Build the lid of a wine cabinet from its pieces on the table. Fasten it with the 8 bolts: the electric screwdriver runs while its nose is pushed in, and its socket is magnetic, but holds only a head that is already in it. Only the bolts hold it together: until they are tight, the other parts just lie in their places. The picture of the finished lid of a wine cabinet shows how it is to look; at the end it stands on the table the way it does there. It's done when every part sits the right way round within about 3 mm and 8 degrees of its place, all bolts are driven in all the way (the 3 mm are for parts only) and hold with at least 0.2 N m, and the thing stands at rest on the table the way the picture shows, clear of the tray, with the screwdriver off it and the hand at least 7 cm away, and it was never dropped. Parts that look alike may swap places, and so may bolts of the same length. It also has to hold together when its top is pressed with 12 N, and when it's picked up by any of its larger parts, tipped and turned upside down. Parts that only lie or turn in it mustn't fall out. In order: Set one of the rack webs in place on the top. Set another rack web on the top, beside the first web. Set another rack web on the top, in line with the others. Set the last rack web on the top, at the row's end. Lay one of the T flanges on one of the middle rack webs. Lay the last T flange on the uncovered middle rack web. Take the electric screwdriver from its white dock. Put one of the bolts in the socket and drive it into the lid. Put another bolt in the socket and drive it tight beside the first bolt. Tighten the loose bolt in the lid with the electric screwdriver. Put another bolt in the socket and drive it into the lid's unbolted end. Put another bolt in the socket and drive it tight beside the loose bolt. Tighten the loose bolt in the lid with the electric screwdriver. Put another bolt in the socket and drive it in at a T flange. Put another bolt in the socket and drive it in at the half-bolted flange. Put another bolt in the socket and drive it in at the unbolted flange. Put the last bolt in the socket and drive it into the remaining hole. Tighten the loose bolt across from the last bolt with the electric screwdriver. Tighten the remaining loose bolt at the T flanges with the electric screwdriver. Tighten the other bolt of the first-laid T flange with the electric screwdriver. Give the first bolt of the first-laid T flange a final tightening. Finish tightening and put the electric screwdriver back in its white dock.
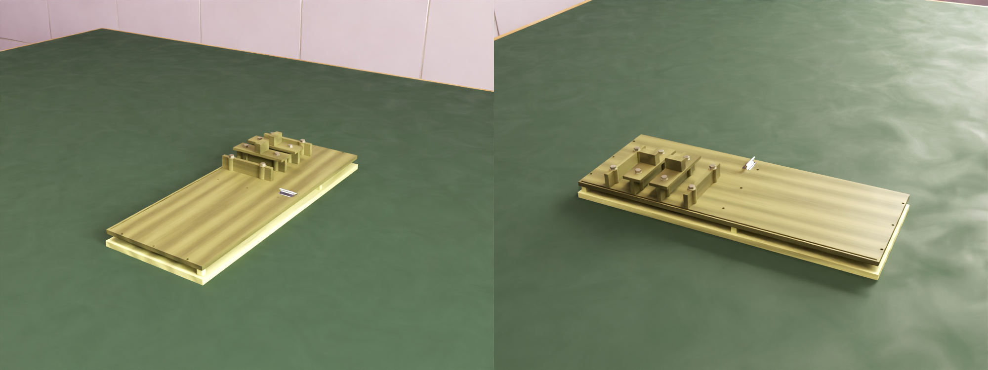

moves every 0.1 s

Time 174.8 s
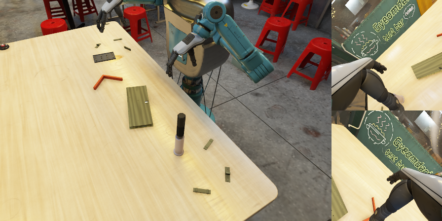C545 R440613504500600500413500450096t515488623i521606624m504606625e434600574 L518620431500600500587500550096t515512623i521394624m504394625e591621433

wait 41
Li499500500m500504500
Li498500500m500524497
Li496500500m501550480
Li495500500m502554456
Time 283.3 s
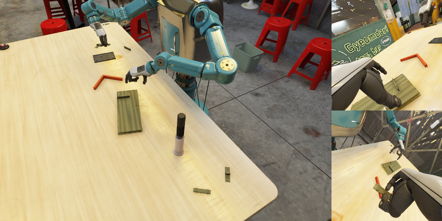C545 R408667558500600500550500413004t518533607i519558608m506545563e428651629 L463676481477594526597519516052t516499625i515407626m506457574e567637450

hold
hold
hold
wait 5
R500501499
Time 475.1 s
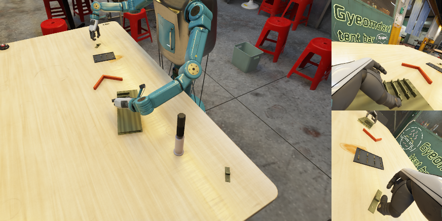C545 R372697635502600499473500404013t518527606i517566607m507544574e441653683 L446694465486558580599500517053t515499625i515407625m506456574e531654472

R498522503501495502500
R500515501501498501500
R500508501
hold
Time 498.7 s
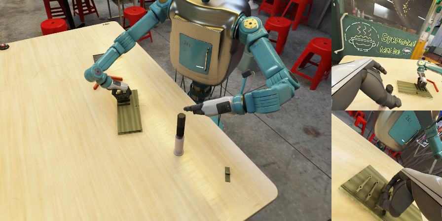C545 R446699473507600501598493516000t518535607i519554608m507545563e446645528 L530631392458558570585500552053t515499625i515407625m506456574e615631421

R500506500
hold
hold
R500500500
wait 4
R500500500500500499500
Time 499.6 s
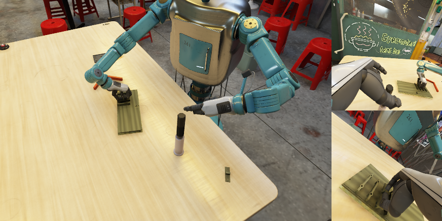C545 R446700473507600501598493516000t518535607i519554608m507545563e447646528 L530631392458558570585500552053t515499625i515407625m506456574e615631421

hold
hold
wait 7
Rt501504498
hold
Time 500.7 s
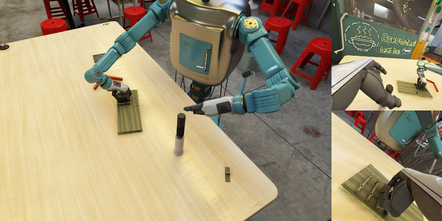C545 R446700473508600501598492516000t518535606i519554608m507545563e447646527 L530631392458558570585500552053t515499625i515407625m506456574e615631421

hold
hold
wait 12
R500500500499501501500
R500501500499502501500
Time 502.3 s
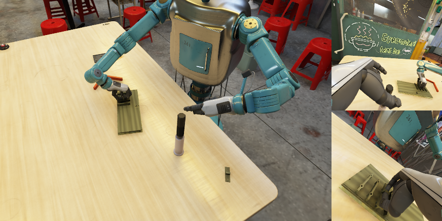C545 R446700473507600501598493516000t518535606i519554608m507545563e447646528 L530631392458558570585500552053t515499625i515407625m506456574e615631421

hold
hold
hold
hold
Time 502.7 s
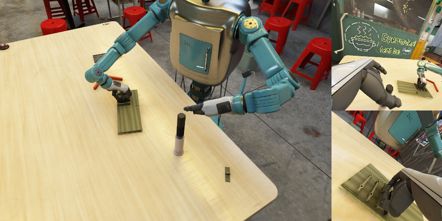C545 R446701473507600500599493515000t518535606i519554608m507545563e446646529 L530631392458558570585500552053t515499625i515407625m506456574e615631421

hold
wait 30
Rt500504499
Rt500502499i500498498
Rt501500500i500499500
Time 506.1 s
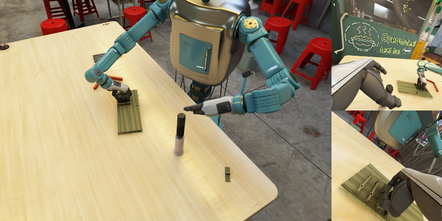C545 R446701473507600500599493515000t518535606i519554608m507545563e446646529 L530631392458558570585500552053t515499625i515407625m506456574e615631421

Rt500499500i500501500
Rt500498500i500502500
Rt500497500i500503500
Rt500497500i500503500
Ri499506500m500499503
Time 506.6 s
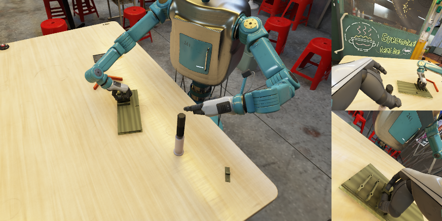C545 R446701473507600500599493515005t518531606i519557608m507545563e446646529 L530631392458558570585500552053t515499625i515407625m506456574e615631421

Rt500501500m500500506
Rm500500506
Rm499500506
R500496500m499499505
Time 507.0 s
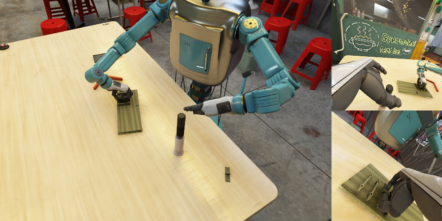C545 R446700473507600500599493515006t518532606i518562608m506544571e446646529 L530631392458558570585500552053t515499625i515407625m506456574e615631421

R500489500m500500502
R500483500m500500502
R500480500m500500502
R500484499e494491502
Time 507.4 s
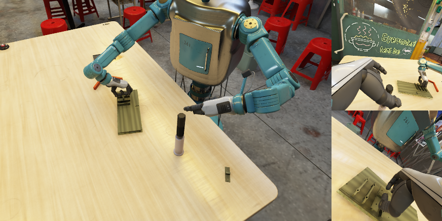C545 R446693473507600500599493515005t518532606i518562608m506543574e445645530 L530631392458558570585500552053t515499625i515407625m506456574e615631421

R500492499
R500498500
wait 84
Lt500501500
Lt500503500i500496500
Lt500507500i500492500
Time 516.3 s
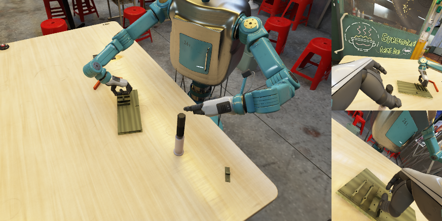C545 R446692473507600500599493515005t518532606i518562608m506543574e444643530 L530631392458558570585500552055t515500625i515406625m506456574e615631421

Lt500510499i500490499
Lt500509498i500492498
hold
Lt500503499
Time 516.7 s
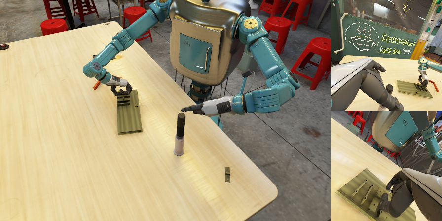C545 R446692473507600500599493515005t518532606i518562608m506543574e444643530 L530631392458558570585500552070t515511623i515395624m506456574e615631421

hold
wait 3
Lt500493502i500502501
L503505498499499499500t500487502i500507502
L507511496498498498500t500485500i500511502
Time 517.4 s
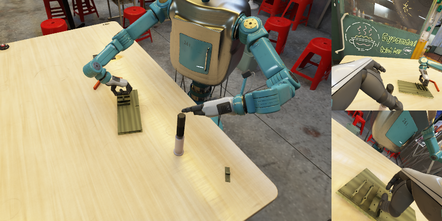C545 R446692473507600500599493515005t518532606i518562608m506543574e444643530 L531632391457559569585500553061t515503625i515399625m506456574e615631421

L513519492497495495500t500488497i500512501
L517527488496493493500t500491491i500512495
L521534485494491490500t501489484i500510490
L524537484492489489500t501491486i501511484
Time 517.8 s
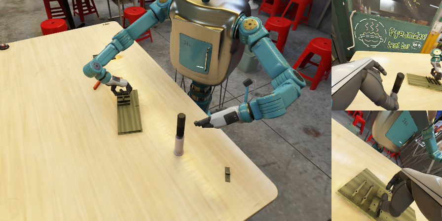C545 R446692473507600500599493515005t518532606i518562608m506543574e444643530 L539645386458568560578494562036t516488613i515416618m506456574e622632423

L526538485491488488500t501489491i501510487
L526538486491488487500t501489496i501510492
L524537487491488487500t501490498i501510497
L522535487491487487500t500497499i501506499
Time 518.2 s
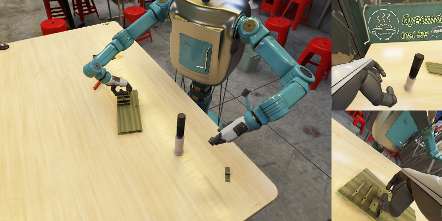C545 R446692473507600500599493515005t518532606i518562608m506543574e444643530 L549661379462582543565490575018t517476606i517429608m506456574e632631427

L521534487491487488500i501505500
L521534487491488488500
L520535489492488487500t500499500i500503500
L519534490492488487500t501497500
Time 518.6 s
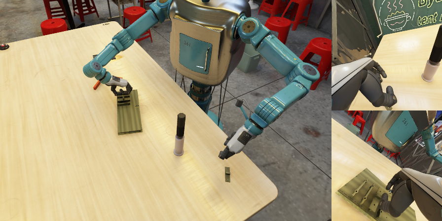C545 R446692473507600500599493515005t518532606i518562608m506543574e444643530 L558676374472592527548490587016t517476606i517433608m506456574e637630430

L518533490491488487500t500499500
L517532489491488488500t500496499i501506498m501500498
L514532490491488488500t501492497i502509496m501500497
L512532491491488487500t501491497m500500497e494509499
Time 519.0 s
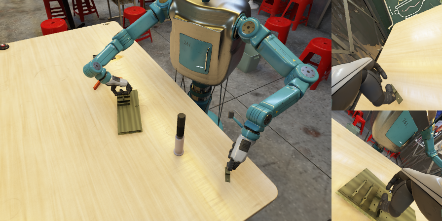C545 R446692473507600500599493515005t518532606i518562608m506543574e444643530 L565689369486598511531494595006t518469605i519440605m507456572e638632431

L510531494492488487500t500501501i499495502m500500502
L508528495492489489500m500500502
L504524498494492492500m500500502
L502519499496495495500m500500501
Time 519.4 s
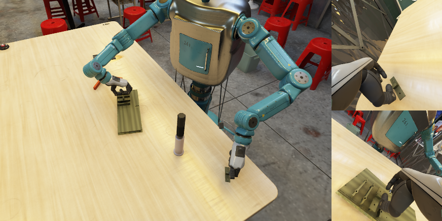C545 R446692473507600500599493515005t518532606i518562608m506543574e444643530 L568700367499600501517500598012t517472606i517434608m506456573e634638431

L501511499
hold
hold
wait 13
L499502500
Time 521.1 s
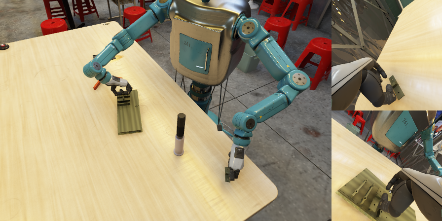C545 R446692473507600500599493515005t518532606i518562608m506543574e444643530 L569702367500600500516500599012t517472606i517433608m506456574e633639431

L499506501500500499500
L499511502
L499513501
L499513501
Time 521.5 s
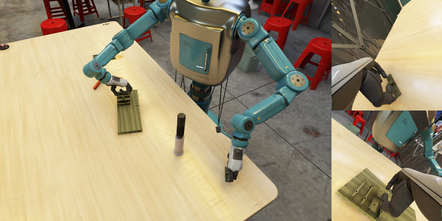C545 R446692473507600500599493515005t518532606i518562608m506543574e444643530 L568706367500600500516500599012t517472606i517433608m506456574e632641431

L499510500
L499507500
hold
hold
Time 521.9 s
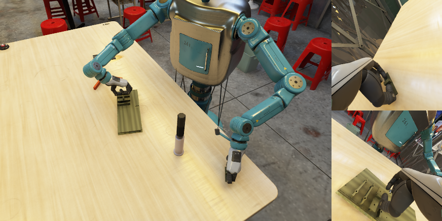C545 R446692473507600500599493515005t518532606i518562608m506543574e444643530 L568709367501600500516500599012t517472606i517433608m506456574e631643432

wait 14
Lt500495500i500505500
hold
Li500505500
Li500505500
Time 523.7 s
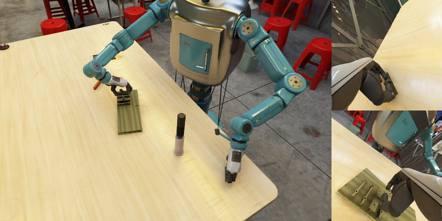C545 R446692473507600500599493515005t518532606i518562608m506543574e444643530 L568709367500600500516500599006t517468606i518438608m506456574e631643432

Li500505500
Lt500499500i501505500
Lt500497500i501505500
Lt500497500i500505500
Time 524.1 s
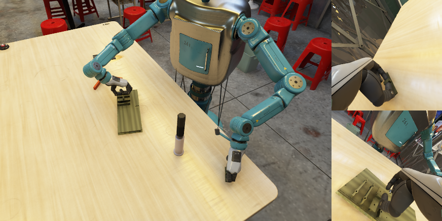C545 R446692473507600500599493515005t518532606i518562608m506543574e444643530 L568709367500600500516500599001t517466606i519444608m506456574e631643432

Lt500496500i500505500
Lt500500499i500501499
Lt501498498i501503497m500500498
Lt501497498i501504497m500500497
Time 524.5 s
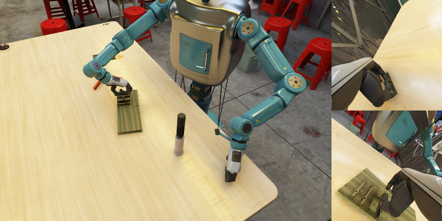C545 R446692473507600500599493515005t518532606i518562608m506543574e444643530 L568709367500600500516500599000t518465606i519446608m507456573e631643432

Lt501496498m500500497
Lm500500497
Li501504498m500500497
Lm500500497
Lm500500497
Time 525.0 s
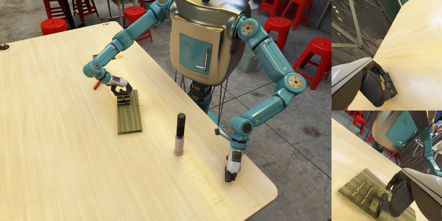C545 R446692473507600500599493515005t518532606i518562608m506543574e444643530 L568709367500600500516500599000t518465606i519446608m507456569e631643432

Lm500500497
Lm500500497
Lm500500497
hold
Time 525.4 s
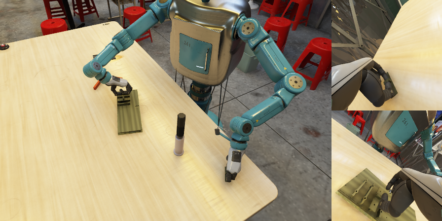C545 R446692473507600500599493515005t518532606i518562608m506543574e444643530 L568709367500600500516500599000t518465606i519446608m507456564e631643432

Lm500499498
hold
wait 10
L500496500t500496499
L501488500
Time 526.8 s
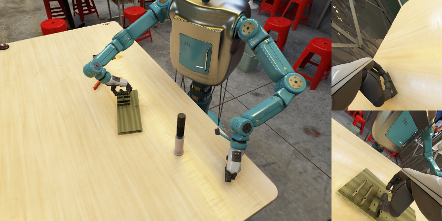C545 R446692473507600500599493515005t518532606i518562608m506543574e444643530 L568709367501600500516500599000t518465606i519446608m507455563e631642432

L500478500
L499468500
L499463500
L500463500
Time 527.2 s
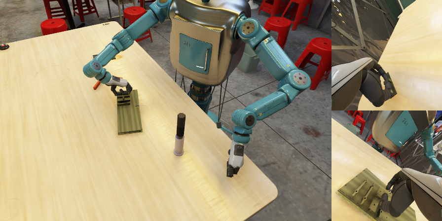C545 R446692473507600500599493515005t518532606i518562608m506543574e444643530 L568697367500600499516501599000t518465606i519446608m507455563e633638431

L500468500
L500474499
L500482499
hold
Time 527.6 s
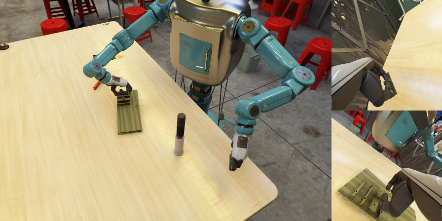C545 R446692473507600500599493515005t518532606i518562608m506543574e444643530 L568686367500600500516500599000t518464606i519446608m507455563e635634430

hold
L500500500
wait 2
B500499500
B498494500
B494485500
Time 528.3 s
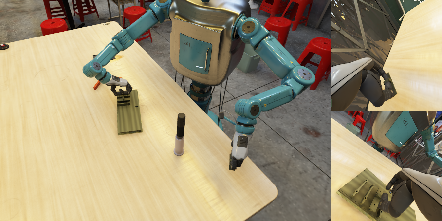C545 R446692473507600500599493515005t518532606i518562608m506543574e443643531 L568685367500600500516500599000t518464606i519446608m507455563e634634431

B490475500
B486465500
R499500501 B483457499
B480450499
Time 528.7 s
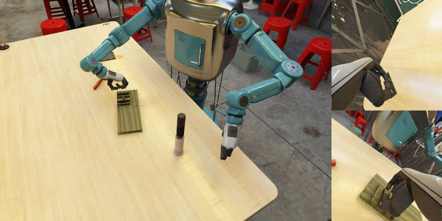C545 R438692487507600500599493515005t518532606i518562608m506543574e435643544 L560685381500600500516500599000t518464606i519446608m507455563e626634444

B479445500
B477441500
B476439499
B476439499
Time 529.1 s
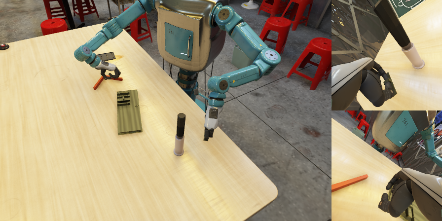C545 R424692511507600500599493514005t518532606i518562608m506543574e421643568 L545685404500600500517500599000t518464606i519446608m507455563e612634467

B477440500
B477442500
B479447500
B482453499
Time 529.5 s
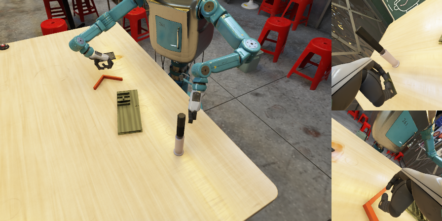C545 R410692535507600500599493514005t518532606i518562608m506543574e408643592 L531685428501600499517500599000t518464606i519446608m507455563e598634491

B485461499
B488469500
B491478500
B495488500
